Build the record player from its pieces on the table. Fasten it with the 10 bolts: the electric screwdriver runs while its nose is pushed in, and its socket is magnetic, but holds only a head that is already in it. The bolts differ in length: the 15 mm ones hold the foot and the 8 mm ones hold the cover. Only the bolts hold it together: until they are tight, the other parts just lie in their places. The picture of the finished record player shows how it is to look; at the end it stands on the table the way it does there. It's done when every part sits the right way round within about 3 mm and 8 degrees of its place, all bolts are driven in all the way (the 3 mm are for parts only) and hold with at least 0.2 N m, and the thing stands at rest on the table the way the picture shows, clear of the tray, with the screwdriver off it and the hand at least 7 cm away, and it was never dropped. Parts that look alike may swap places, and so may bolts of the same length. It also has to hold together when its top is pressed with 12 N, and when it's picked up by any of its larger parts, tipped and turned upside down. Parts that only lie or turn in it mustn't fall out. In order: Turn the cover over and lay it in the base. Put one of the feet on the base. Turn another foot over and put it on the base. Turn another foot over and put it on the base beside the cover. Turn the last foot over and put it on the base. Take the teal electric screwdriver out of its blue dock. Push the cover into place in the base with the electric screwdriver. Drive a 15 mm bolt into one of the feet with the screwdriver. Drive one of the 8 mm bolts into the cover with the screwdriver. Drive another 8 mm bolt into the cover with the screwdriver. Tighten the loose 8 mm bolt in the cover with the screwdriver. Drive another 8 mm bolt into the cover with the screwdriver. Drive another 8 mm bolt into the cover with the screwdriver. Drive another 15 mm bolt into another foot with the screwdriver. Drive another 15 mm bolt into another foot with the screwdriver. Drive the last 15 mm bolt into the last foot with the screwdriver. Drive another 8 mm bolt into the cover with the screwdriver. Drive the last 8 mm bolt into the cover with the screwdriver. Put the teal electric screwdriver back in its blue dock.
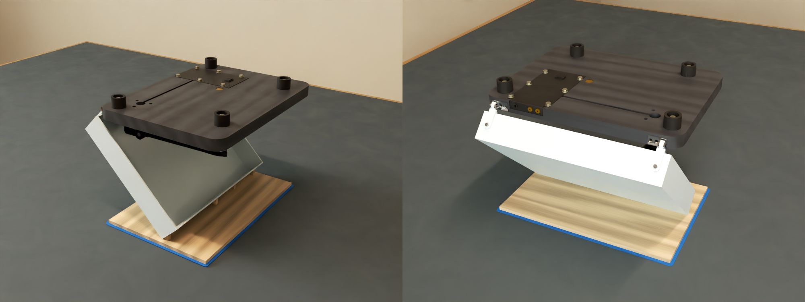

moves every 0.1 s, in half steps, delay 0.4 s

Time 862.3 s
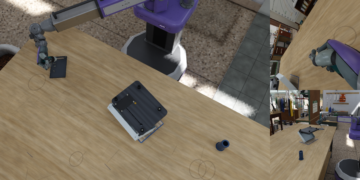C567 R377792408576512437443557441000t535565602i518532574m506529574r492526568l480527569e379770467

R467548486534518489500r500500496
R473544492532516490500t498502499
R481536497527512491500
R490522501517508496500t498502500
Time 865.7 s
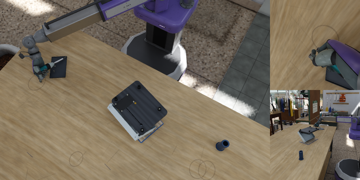C567 R363813401564529429449585489000t535565602i518532574m506529574r492526568l481527569e370773452

R505500505500500500500
R505498505l502500483
R505498505r500501496
hold
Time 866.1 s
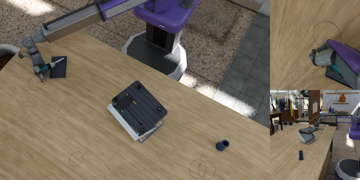C567 R365812401569520431456588482000t535566601i518532574m506529574r492526568l481527569e367776453

R503498503503502503500
R501500504506504507500t499501500
R501502504508504508500r500500496
R500502502508506508500l501499483
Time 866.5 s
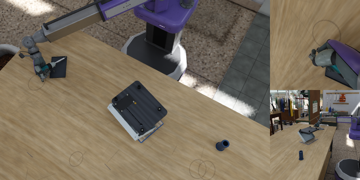C567 R365813402569520431456588481000t535565601i518532574m506529574r492526568l481528569e368776454

R500502502508506508500
R499502502509508510500
R497504503514510515500t499502499
R497506503517512518500
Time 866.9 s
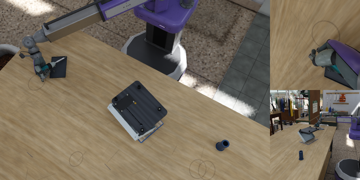C567 R365813402568524431453587484000t535565602i518532574m506529574r492526568l481528569e369775453

R502500501506506507500
R508490500491496490500l502500483
R509484502482490478500
R509484502480492478500
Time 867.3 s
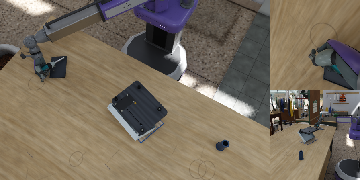C567 R364815402564533430447584491000t535565602i518532574m506529574r492526568l481527569e372773452

R502492501494500493500
R497502503511508512500
R494506501521514524500
R494504501520514522500
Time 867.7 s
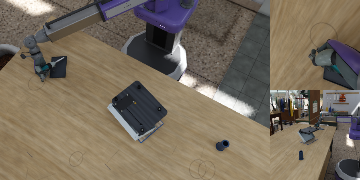C567 R365814402566529431450586488000t535565602i518532574m506529574r492526568l481527569e371774453

R500496500506504507500r499500496
R506488500491496490500
R509484502482490480500
R509482502479488476500
